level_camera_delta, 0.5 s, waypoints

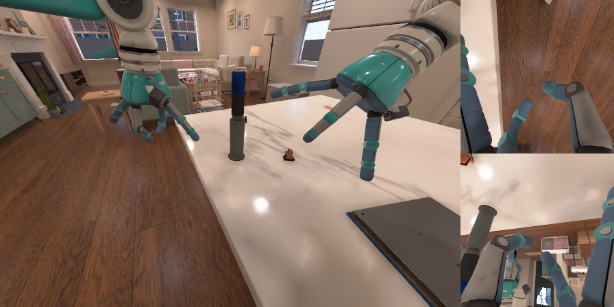R 134 118 228, -60 80 -2, -48 -39 -79, 19, tips 0 -17 122, 95 0 110, 0 16 122, -95 0 109. L -169 154 310, -13 99 5, -19 2 -98, 22, tips 0 18 124, 96 0 108, 0 -18 123, -96 0 109. Base. Camera 255, 0 56 83, 100 0 0

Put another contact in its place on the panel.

R537520538456569449504t500499500i501500499m500502501r499500499 L500500500500500500501t500500500i500500500m500500500r500500500 B500500500
